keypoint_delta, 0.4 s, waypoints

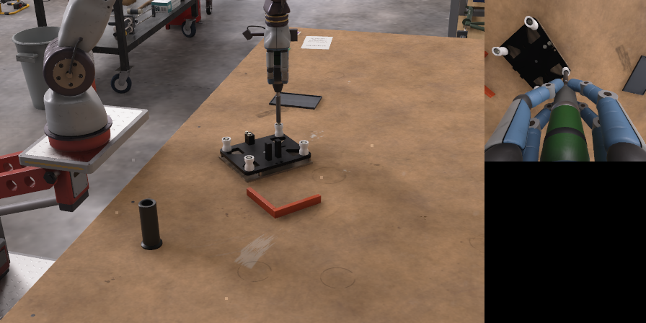R 69 728 1864, 0 100 0, 8 0 100, 5, tips 19 -10 146, 18 12 146, -18 9 145, -18 -7 146. Base. Camera 928, -2 46 89, 100 4 0

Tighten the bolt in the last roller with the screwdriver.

R500505499500500506499500495t497523487i503465477m503468479r503532478 B500500500
